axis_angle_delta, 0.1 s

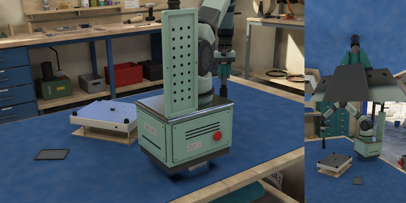R 339 -484 165, 1 0 -100, -55 -83 0, 30. Camera -847 588 608, 82 -46 -34, -50 -86 -5

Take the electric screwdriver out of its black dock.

position: 0.1 -0.2 4.6; gripper: 0.0
